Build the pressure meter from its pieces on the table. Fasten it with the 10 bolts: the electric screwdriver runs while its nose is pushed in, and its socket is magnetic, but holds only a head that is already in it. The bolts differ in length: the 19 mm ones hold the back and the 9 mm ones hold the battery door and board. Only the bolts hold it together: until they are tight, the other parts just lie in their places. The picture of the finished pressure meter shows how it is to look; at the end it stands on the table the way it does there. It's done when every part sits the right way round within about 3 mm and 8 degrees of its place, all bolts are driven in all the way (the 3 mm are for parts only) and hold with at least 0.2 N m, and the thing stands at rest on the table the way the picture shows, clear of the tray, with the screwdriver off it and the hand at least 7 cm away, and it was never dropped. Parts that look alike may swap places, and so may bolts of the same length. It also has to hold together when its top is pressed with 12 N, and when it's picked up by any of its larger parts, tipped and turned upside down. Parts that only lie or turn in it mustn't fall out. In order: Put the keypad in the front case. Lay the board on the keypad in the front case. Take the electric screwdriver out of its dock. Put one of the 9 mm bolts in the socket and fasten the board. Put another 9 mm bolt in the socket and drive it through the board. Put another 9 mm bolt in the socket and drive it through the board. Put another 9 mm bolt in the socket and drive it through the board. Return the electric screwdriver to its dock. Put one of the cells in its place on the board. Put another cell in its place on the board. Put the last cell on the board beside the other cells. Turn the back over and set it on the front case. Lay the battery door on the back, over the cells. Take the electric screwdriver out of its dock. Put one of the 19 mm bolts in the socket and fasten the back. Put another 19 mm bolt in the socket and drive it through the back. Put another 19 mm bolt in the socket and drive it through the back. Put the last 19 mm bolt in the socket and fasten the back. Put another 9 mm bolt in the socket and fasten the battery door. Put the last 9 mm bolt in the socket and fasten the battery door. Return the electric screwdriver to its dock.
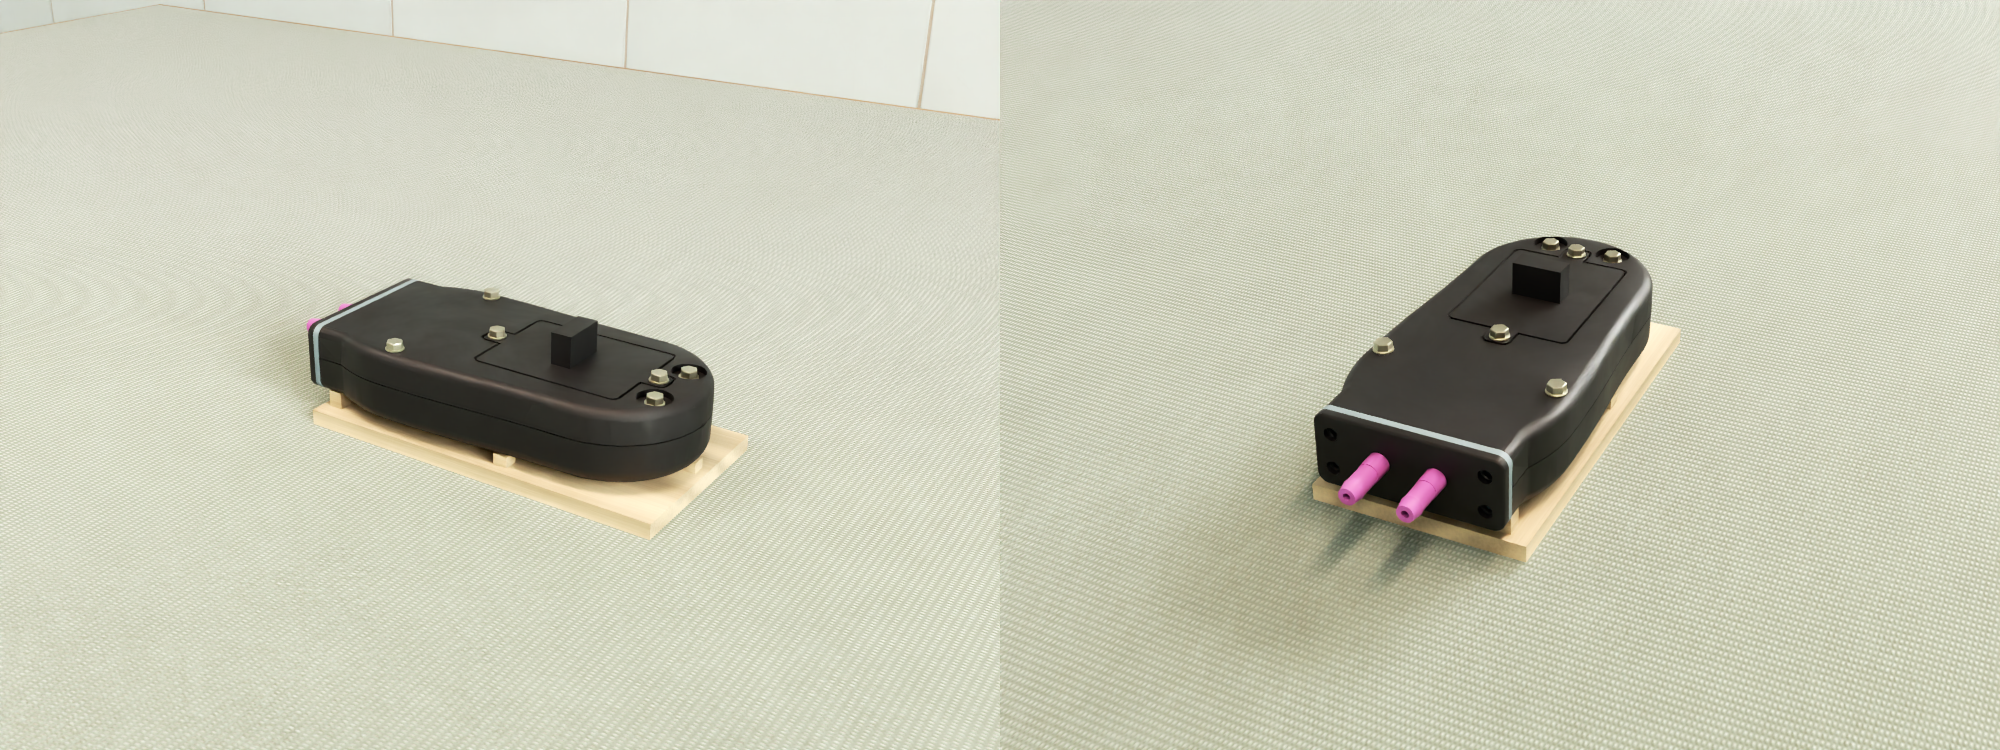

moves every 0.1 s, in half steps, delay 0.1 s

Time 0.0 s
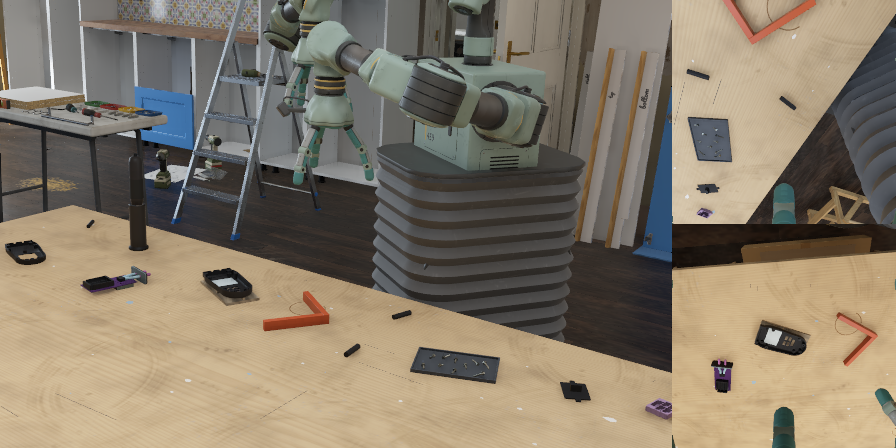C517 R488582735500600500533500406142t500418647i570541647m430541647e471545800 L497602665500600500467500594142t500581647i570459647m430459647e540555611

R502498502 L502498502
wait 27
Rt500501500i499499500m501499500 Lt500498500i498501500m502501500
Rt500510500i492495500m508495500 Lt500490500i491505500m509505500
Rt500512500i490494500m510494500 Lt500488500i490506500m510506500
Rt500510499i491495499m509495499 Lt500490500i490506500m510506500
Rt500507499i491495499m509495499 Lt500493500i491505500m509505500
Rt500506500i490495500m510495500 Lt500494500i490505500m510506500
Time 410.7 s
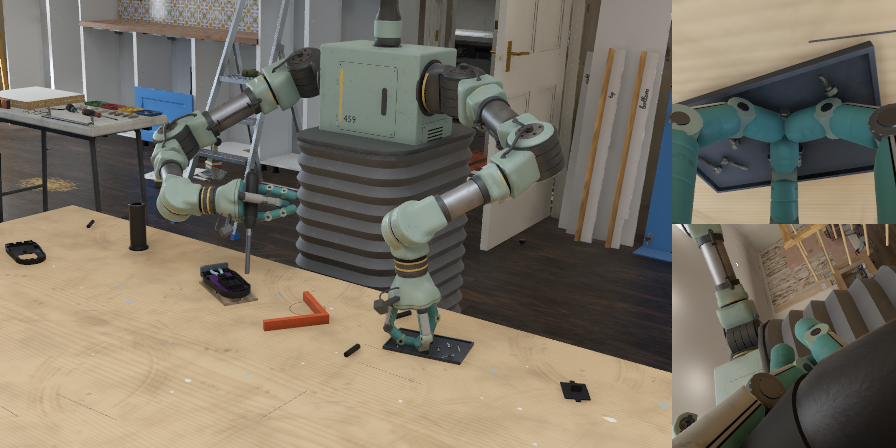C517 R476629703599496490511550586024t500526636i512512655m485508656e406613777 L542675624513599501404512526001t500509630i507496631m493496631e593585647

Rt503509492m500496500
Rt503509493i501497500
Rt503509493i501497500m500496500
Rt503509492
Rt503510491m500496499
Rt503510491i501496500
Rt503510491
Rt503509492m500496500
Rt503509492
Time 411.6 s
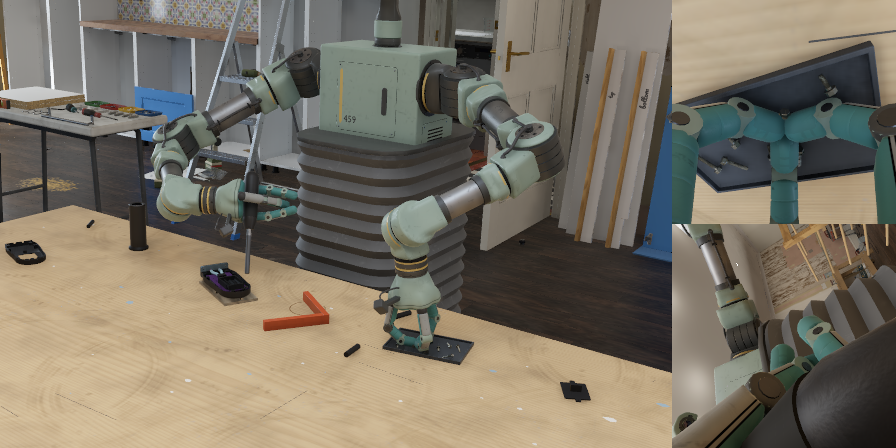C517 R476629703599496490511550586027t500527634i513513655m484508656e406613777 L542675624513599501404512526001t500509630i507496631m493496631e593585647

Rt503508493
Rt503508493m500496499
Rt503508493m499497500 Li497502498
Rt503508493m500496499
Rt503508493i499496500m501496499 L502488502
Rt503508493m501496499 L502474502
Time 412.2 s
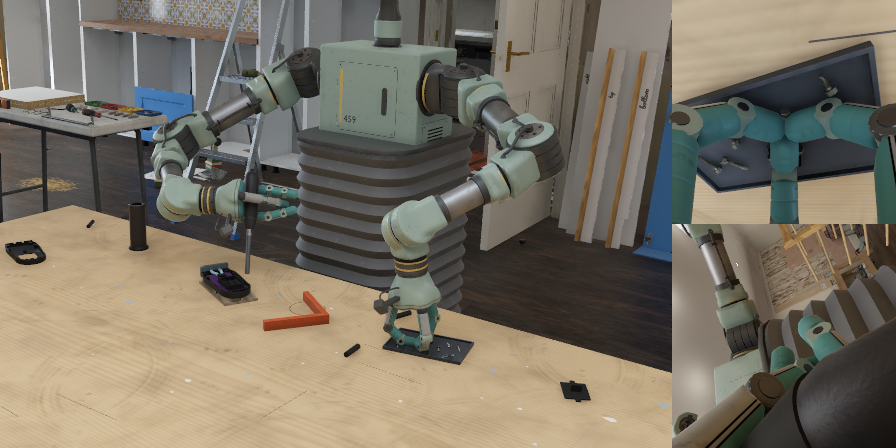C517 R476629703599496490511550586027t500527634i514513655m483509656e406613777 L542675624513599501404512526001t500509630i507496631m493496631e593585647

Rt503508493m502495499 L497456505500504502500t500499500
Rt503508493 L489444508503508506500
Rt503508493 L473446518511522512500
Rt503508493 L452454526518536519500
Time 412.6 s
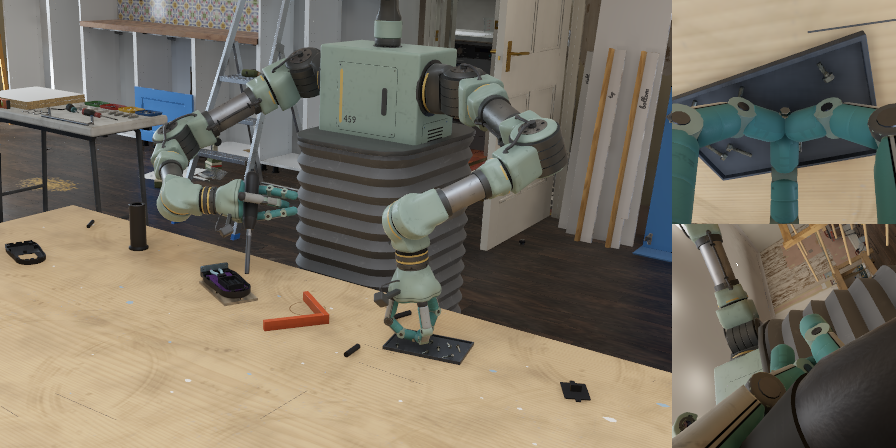C517 R476629703599496490511550586027t500527634i515513656m485508655e406613777 L541669625512599502405511529001t500509631i507496631m493496631e595582647

R503488493502500500500t503508493 L434466535524552528500
R504476481506502497500t503508493 L418470541527564535500
R510460466511504494500t503508493 L413472544529570543500
R513448453515506493500t503508493 L409474546526572548500
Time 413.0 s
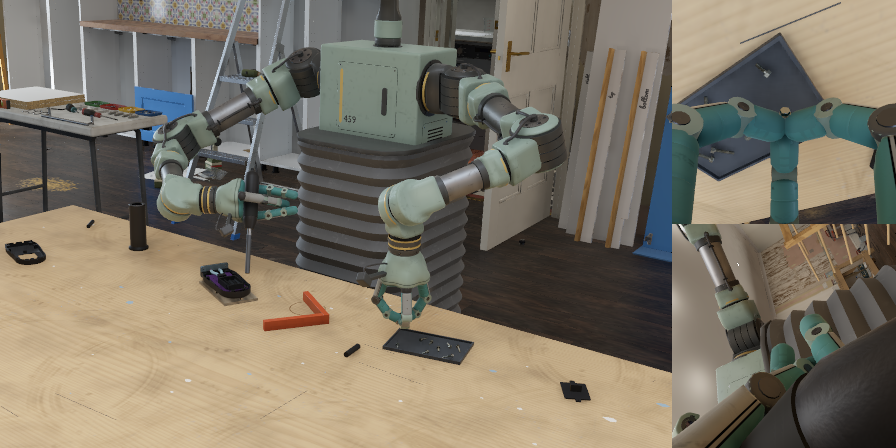C517 R476627702599495489512549586026t500527634i515513656m485508655e406613775 L531664630500599512415493553001t500509631i507496631m493496631e593581646

R514442448517506491500t503508493i497495499 L409474546523572553500
R516438446517506491500t503508493 L409474546519572555500
R516438446516506489500t503508493m500497499e510484455 L409472546515570558500
R515436444516508489500t503508493i498495498 L407474547512570561500
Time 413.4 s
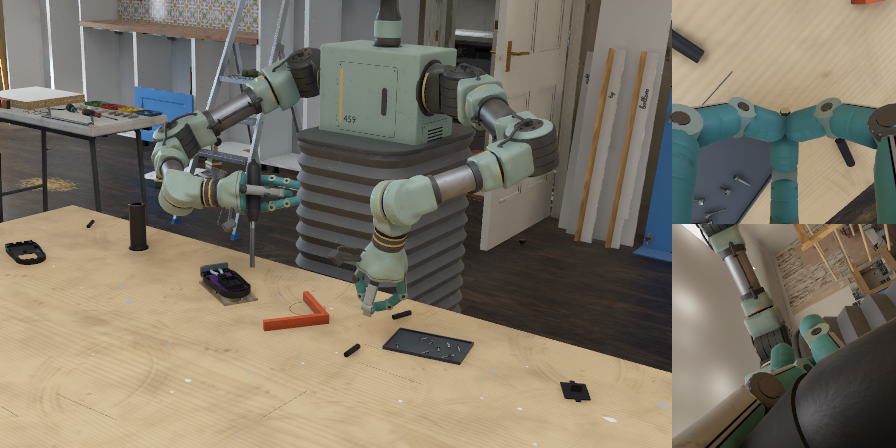C517 R478619694599491486517540590026t500527634i514513656m485508655e407611770 L516660637482594528446467578001t500509631i507496631m493496631e589584646

R517436442518508488500t503508493 L408474549509566566500
R517436442518508488500t503508493m501496499 L408476551505564568500
R519436441518506488500t503508493i499496499m502496499 L408474553502562571500i496501498
R519438441518506488500t503508493i498495499 L410476550500558571500
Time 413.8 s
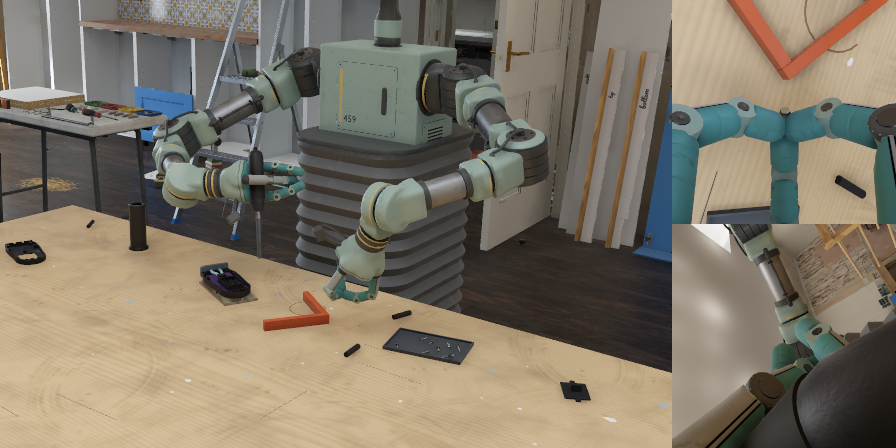C517 R480610684597486481522531593023t500527634i511512654m486507654e409609763 L502657644464583542490452587001t500509631i507496631m493496631e586590646

R519438441518508488500t503508493 L409476555497554570500
R519438441516508489500t503508493m500496500 L410476560495546566500i496502498
R516452448515508491500t503508493i500496500 L413476568496534552500
R516472458513506493500t503508493m499497500 L421478573496520533500t500498500
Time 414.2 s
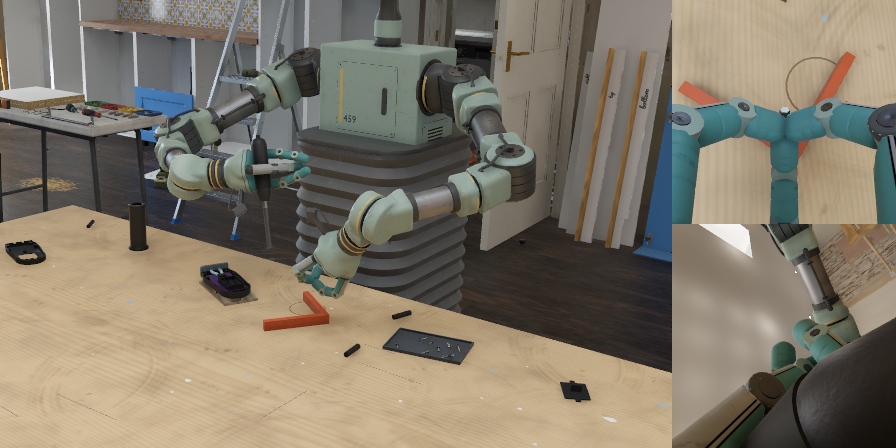C517 R483601675595481476527520594021t500527634i509510654m487507655e411606756 L487653653450568553532457585001t500509631i507497631m493496631e580598648

R513498471t503508493i501497500m497498501 L434482568
R509518482t503508493i502497500 L450484557m504502498
R506522491t503508493m498497500 L468490537
R504516497t503508493m498497500 Lt500498499
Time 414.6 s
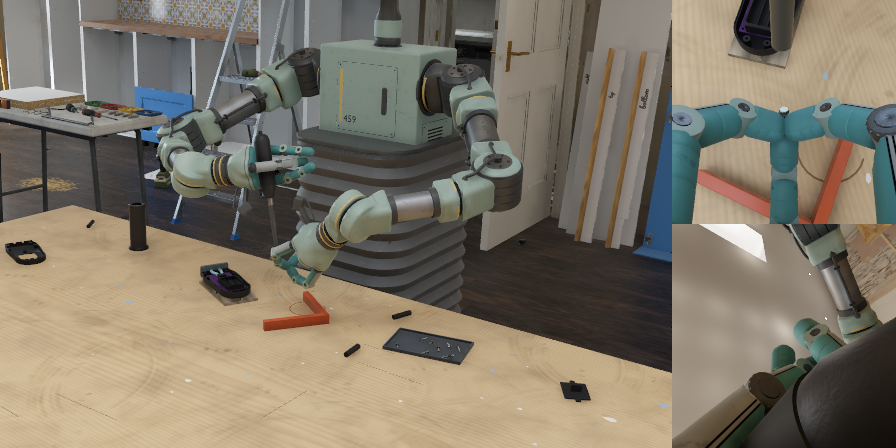C517 R485600669594480474529515594026t500527634i511511654m482510656e414607753 L477650662447563556541461583000t500509632i507496632m493496631e575600648

R502504502500500500500t503508493 L494496509
Rt503508493i501497500
Rt503508493
Rt503508493i501497501m501495499
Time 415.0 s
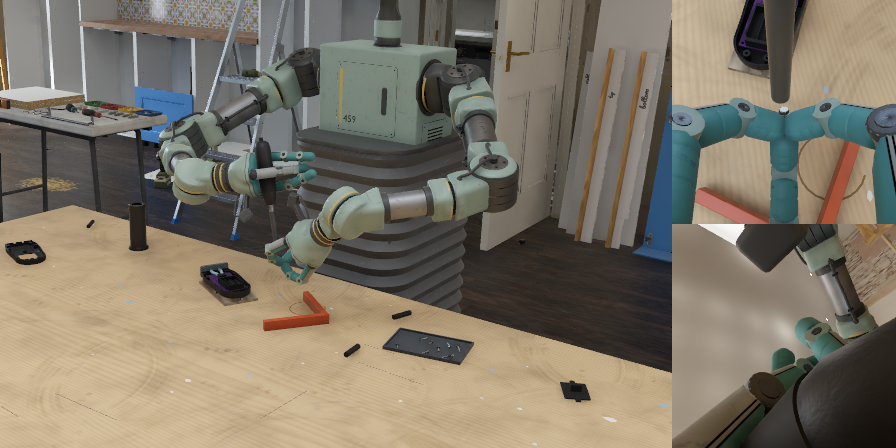C517 R485602669594480474530515594028t500527634i511511654m480511657e414608753 L476650664447563556541462583000t500508632i507496632m494496631e575600648

Rt503508493
Rt503508493i502498501m501495499
Rt503508493i503498500m503494498
Rt503508493i502498500m504493498
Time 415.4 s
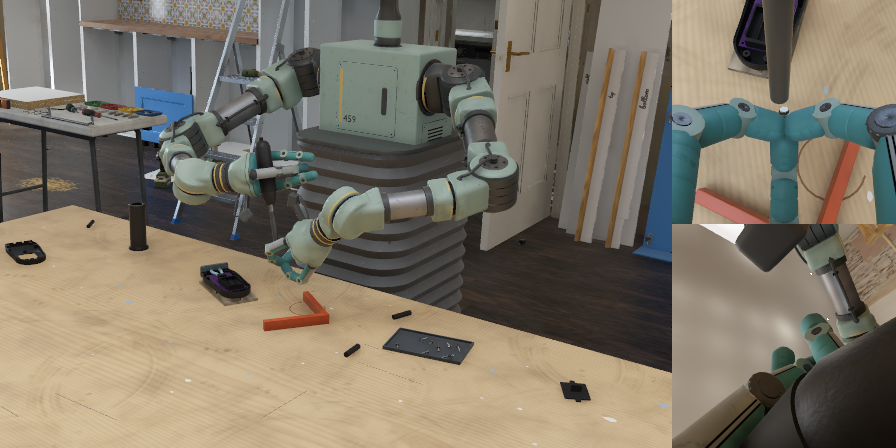C517 R485602669594479474530515594028t500527635i516515657m485508655e414608753 L476650664447563556541461583000t500508632i507496632m494496631e575600648

Rt503508493i499496499
Rt503508493i498496499m502494499
Rt503508493i498495499
Rt503509493i500496500m501496499
Rt503509493i499495499m500496499
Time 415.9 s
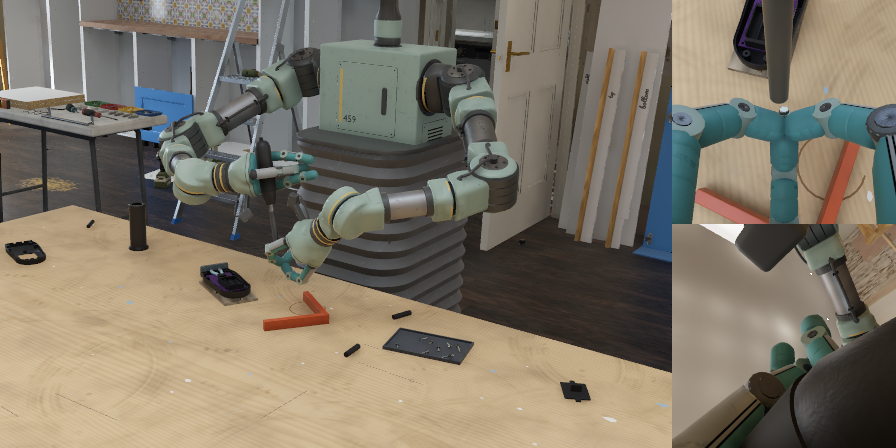C517 R485602669594479474529515594024t500526636i514514656m487506655e414608753 L476650664447563556541461583000t500508632i507496632m494496631e575600648

Rt503510491i501496499m499497500
Rt503510491
Rt503510491i500495499
Rt503509492m499497500
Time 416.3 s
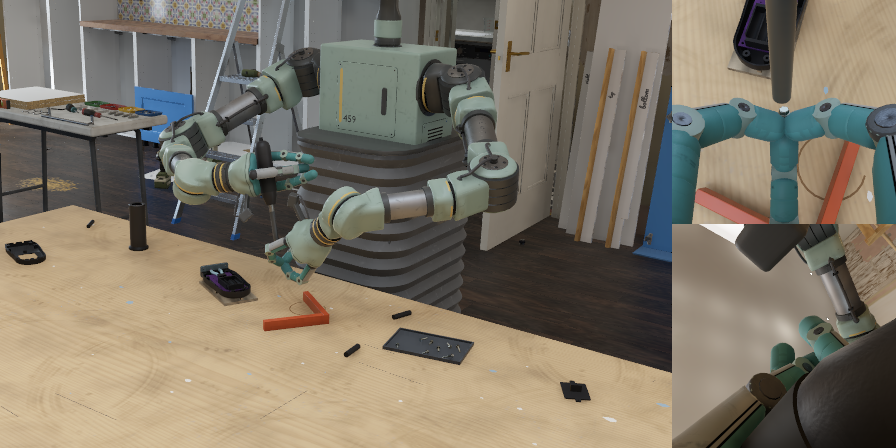C517 R485602669594479474530515594025t500527634i512512655m484508656e414608753 L476650664447563556541461583000t500508632i507496632m494496631e575600648

Rt503509492i499495499
Rt503509492i500496500
Rt503508493
Rt503508493
Rt503508493
Rt503508493
Rt503508493
Rt503508493
Rt503508493
Rt503508493i500497500
Rt503508493
Rt503508493m501496499
Rt503508493
Rt503508493
Rt503508493i499496499
Rt503508493
Rt503508493
Rt503508493m499497500
Rt503508493i500497500
Rt503508493
Rt503508493
Rt503508493
Rt503508493i500497500
Rt503508493
Rt503508493
Rt503508493
Rt503508493
Rt503508493
Rt503508493
Rt503508493
Rt503508493i499496499
Rt503508493
Rt503508493i500496499
Rt503508493
Rt503508493i500496500
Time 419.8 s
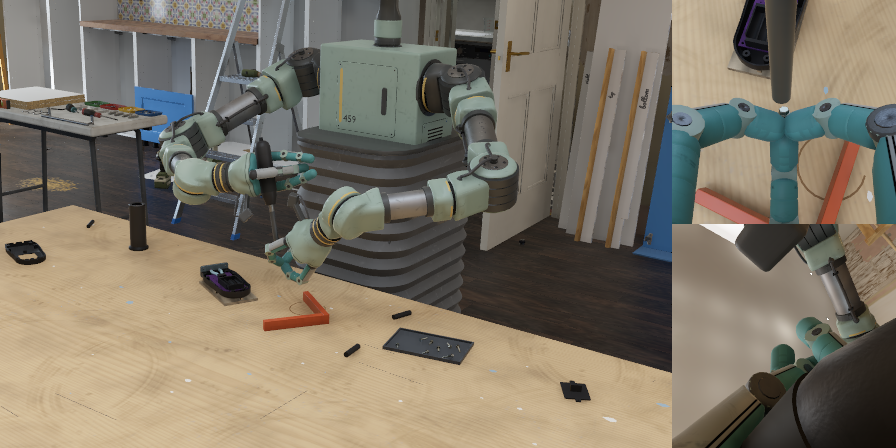C517 R485602669594479474530515594025t500527634i511512655m485508655e414608753 L476650664447563556541461583000t500508632i507496632m494496631e575600648

Rt503508493i499495500
Rt503508493i500495500
Rt503508493i501496500
Rt503508493
Rt503508493i501497500
Rt503508493
Rt503508493i501497500
Rt503508493
Rt503508493
Rt503508493
Rt503508493
Rt503508493
Rt503508493
Rt503508493
Rt503508493
Rt503508493i500496499m501497500
Rt503508493
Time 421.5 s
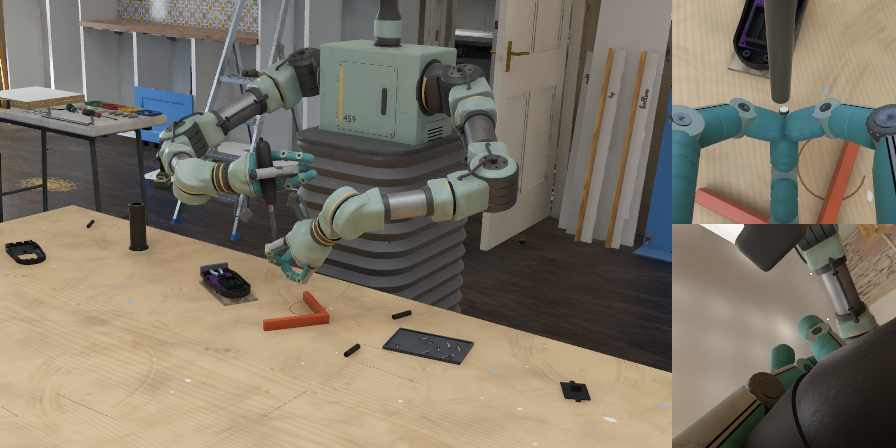C517 R485602669594479474530515594026t500527634i513512656m485508655e414608753 L476650664447563556541461583000t500508632i507496632m494496631e575600648

Rt503508493
Rt503508493i499496500m503494499
Rt503508493i498496499m504493498
Rt503508493i499496500m505492498
Rt503508493i500497500m506491497
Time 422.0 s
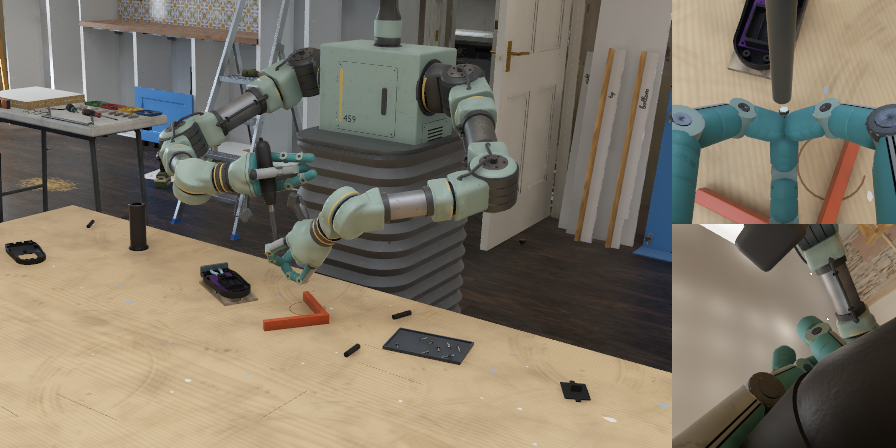C517 R485602669594479474530515594025t500527635i511511655m485509656e414608753 L476650664447563556541461583000t500508632i507496632m494496631e575600648

R502498502t503508493m500495499
R504500499502500502500t503509493i500497500m498496499e502496491
R506504497t503509493m497496499 Le491494498
R505508495504500499500t503510491m497496499
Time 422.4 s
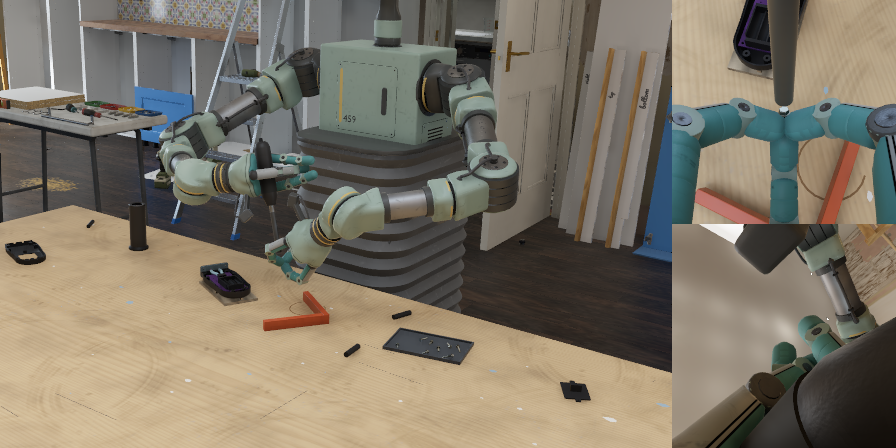C517 R486602669594480474529514595023t500524638i514513656m486508656e414608753 L476650664447563556541461583000t500508632i507496632m494496631e575600648

R505508493t503510491i500496500m497496498
R504508497t503510491
R502504500t503510491i498495499m501493497
R500502502t503509492i496494498m496497499 L501496504
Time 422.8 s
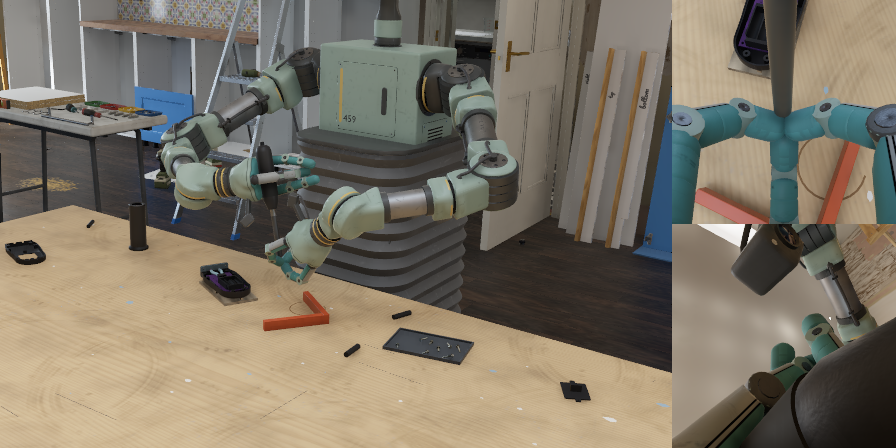C517 R486604667594479473530513595025t500527635i515514656m487506654e416609752 L476650664447563556541462583000t500508632i507496632m494496631e575599648

R501502504t503509492m494499500
Rt503509493i500496499m493500501
R501500504t503508493m497498501
Rt503508492i501496500m500497501
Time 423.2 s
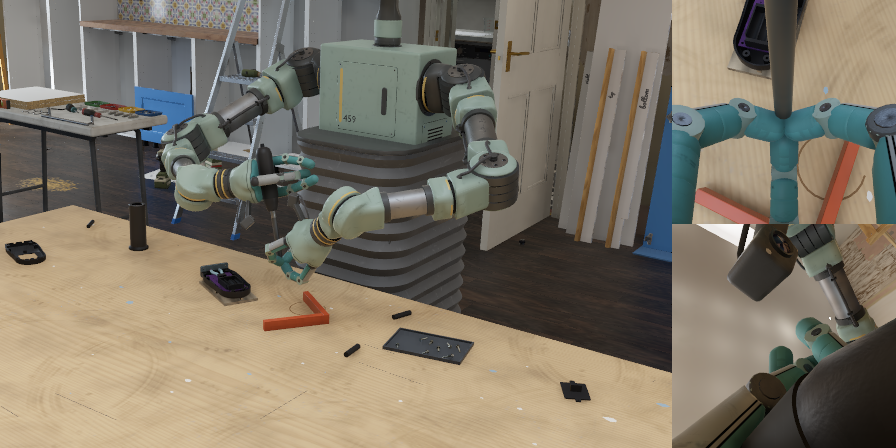C517 R486605667594479473530513595025t500526636i512512655m482508654e416609752 L476650664447563556541462583000t500508632i506496632m494496631e575599648

R501500504t503509492i501496500m501497500
Rt503508493i500495499
R499500504t503508493i500496500m501497500
Rt503509493i500496500m499499501
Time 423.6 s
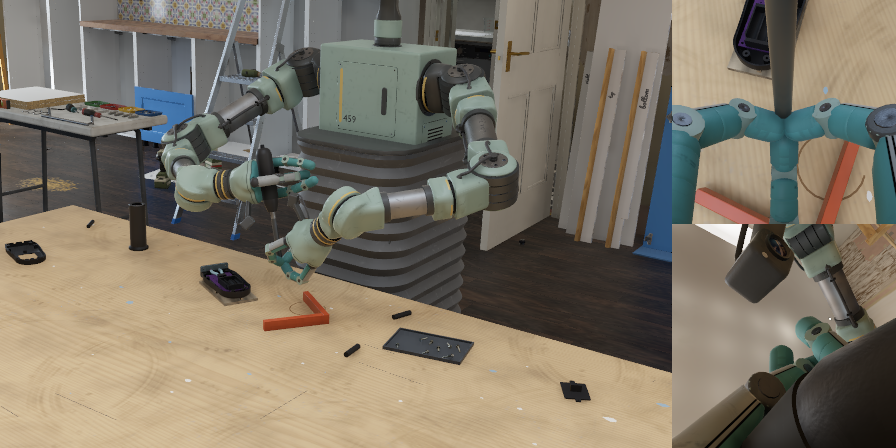C517 R486605668594479473530513595025t500527635i512511655m483508655e416610752 L476650664447563556541461583000t500508632i506496632m494496631e575599648

R497500507500500498500t503509493i501497500 Li497502498
R487500515492500491500t503509492m502497499
R476500525485500485500t503510491i501497500
R466500535477500478500t503510491i500497500m503495499 L500494502t500497498i496503497
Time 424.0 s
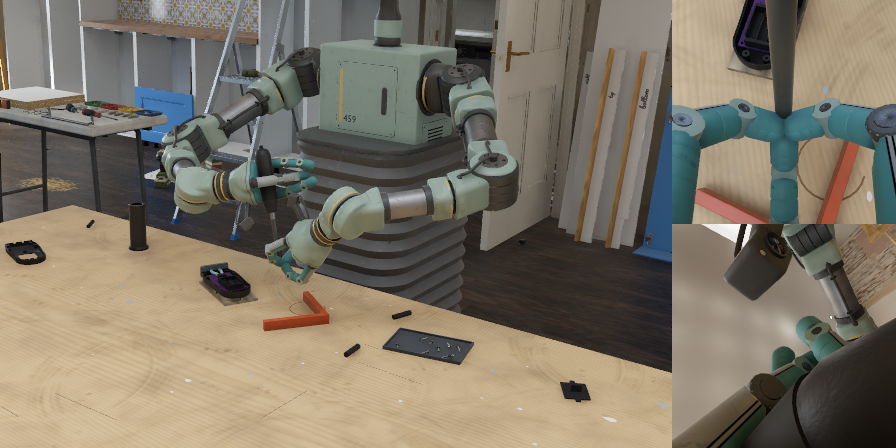C517 R484605669593474474530515594025t500526635i513512655m485508655e416612753 L476650664447563556541461583000t500508632i506496632m493496631e575599648

R463500540475500474500t503509492m503495499
R463502540474500472500t503509492i500497500
R467504537477500474500t503509492m502496499 Lm504502498
R470506534479500476500t503509493
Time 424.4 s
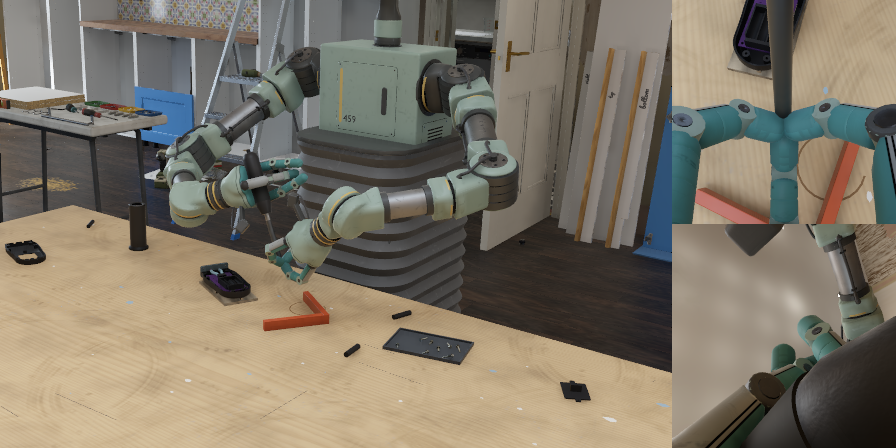C517 R479605674589460478533522592025t500527634i514513656m486508655e418619757 L476650664447563556541461583000t500508632i506496632m493496631e575599648

R475504529482500479500t503508493m501496500
R485500519489500488500t503509492
R495492507497500496500t503510491i499496499m501495499
R504486499505500505500t503509492m500495499
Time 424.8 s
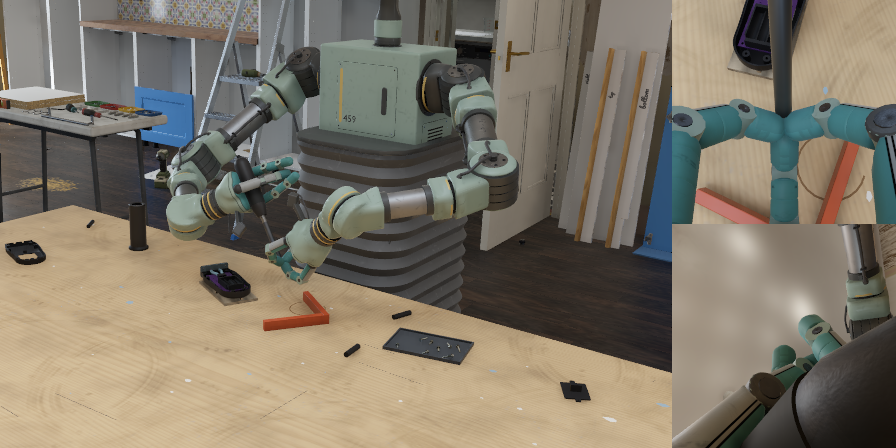C517 R475606678585451481535526590026t500527635i513512655m484509656e420623759 L476650664447563556541461583000t500508632i506496632m494497631e575599648

R507480496508498509500t503509492i499497499e486476492
R507478496508500511500t503509492m501495499
R506476499508500511500t503508493i499497500
R504480501507500507500t503508493i498496500
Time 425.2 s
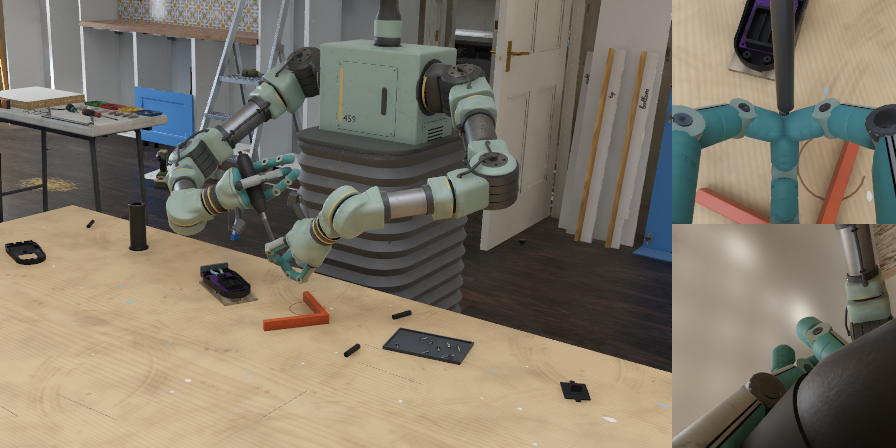C517 R476604677587455479534524591025t500527634i512512655m485508655e418620759 L476650664447563556541462583000t500508632i506496632m494497631e575599648

R502486502t503508493i499496500m501495499
Rt503508493i500497500
R500494502500500502500t503508493
Rt503508493 L501500504
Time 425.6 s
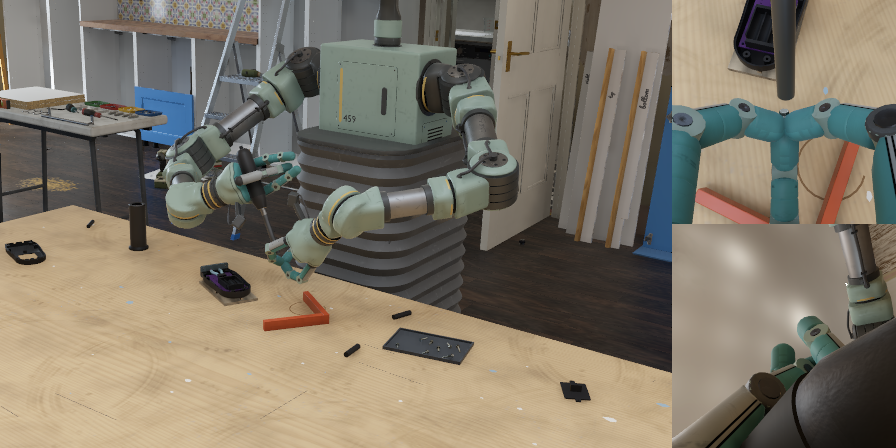C517 R477603676588457479533522592025t500527635i513513656m486507655e417619759 L476650664447563556541462583000t500508632i506496632m494497631e575599648

Rt503508493i501497500m501495500
Rt503508493
Rt503508493m501495499
Rt503508493m501495499 L500496502
Rt503509493m503494499
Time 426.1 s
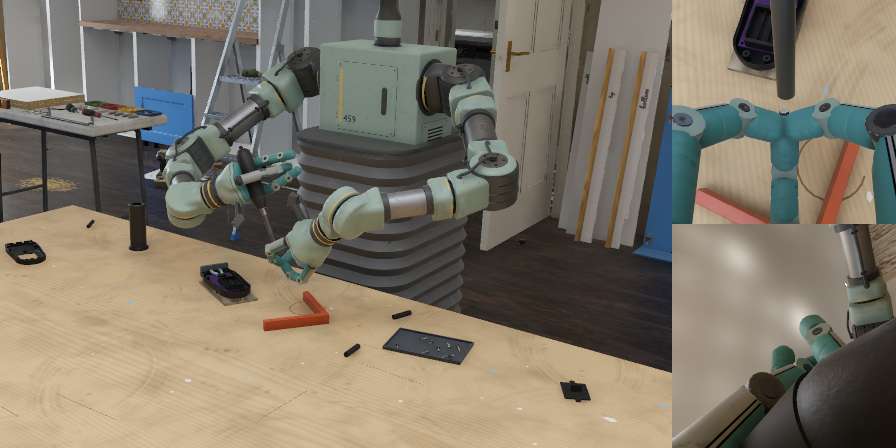C517 R477603676588457479533523592028t500527635i514513656m483509656e417618759 L476650664447563556541462583000t500508632i506496632m494497631e575599648

Rt503509493
Rt503510491
Rt503510491m502494499
Rt503510491m502494498
Rt503510492m503494498
Rt503509492m501495499
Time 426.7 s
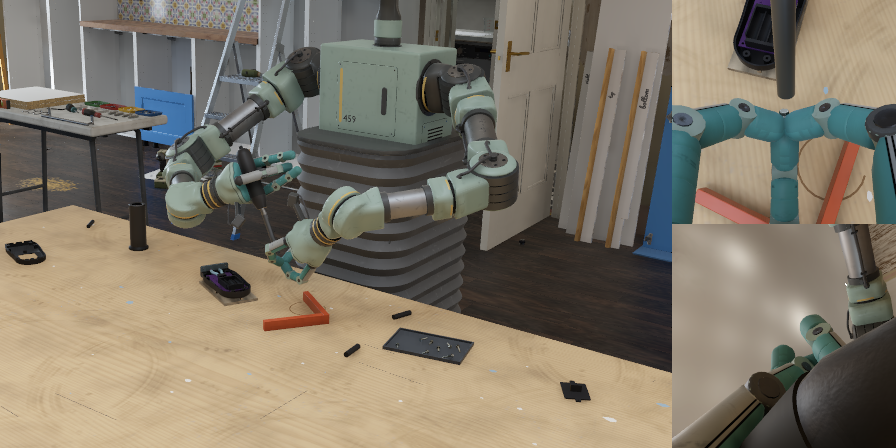C517 R477603676588457479533523592024t500525637i514514656m486507655e417618759 L476650664447563556541462583000t500508632i506496632m494497631e575599648

Rt503510492m501495498
Rt503510491i500495499
Rt503510491
Rt503510491i499495499m502495498
Rt503509492m501495499
Rt503508493i499496499
Rt503508493m499496500
Rt503508493i499496499
Rt503508493i501497500m498497500
Rt503508493m498497501
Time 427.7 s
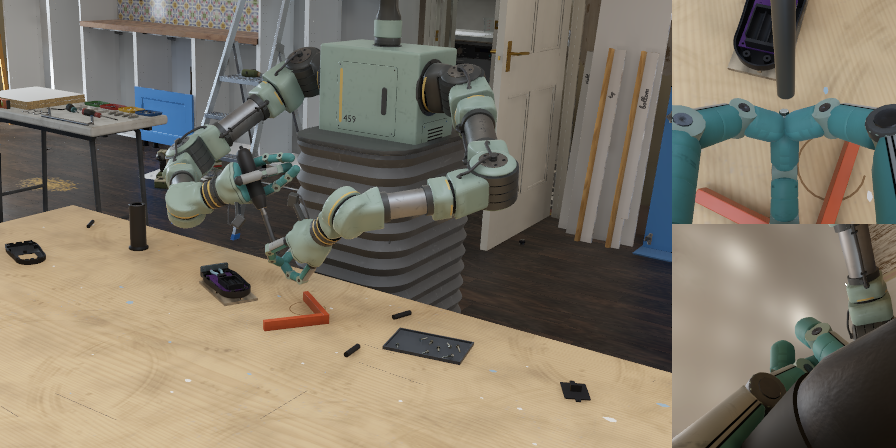C517 R477603676588457479533523592023t500527635i512512655m486507655e417618759 L476650664447563556541462583000t500508632i506496632m494497631e575599648

Rt503508493
Rt503508493
Rt503508493m497498501
Rt503508493
Rt503508493m498497500
Rt503508493m498497500
Rt503509493m501495499
Rt503509493
Rt503510491i500497501m500496499
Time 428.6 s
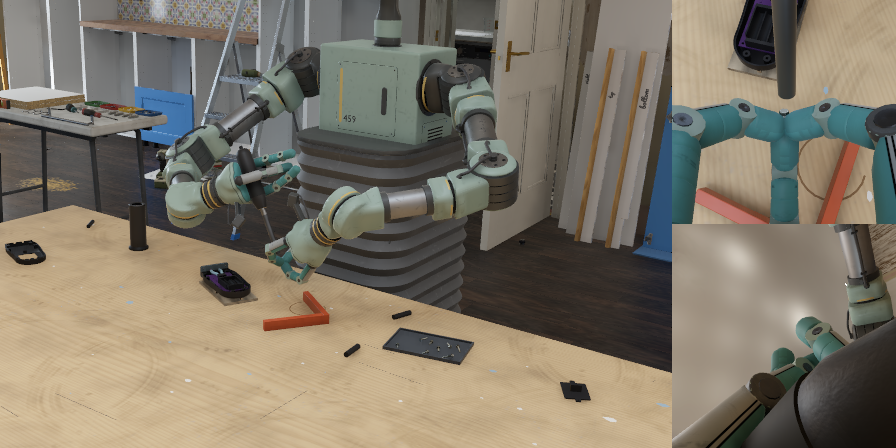C517 R477603676588457479533523592024t500524638i512512655m482510656e417618759 L476650664447563556541462583000t500508632i506496632m494497631e575599648

Rt503510491m501496499
Rt503510491m502495499
Rt503509492i499496499m503494499
Rt503509492i498495499
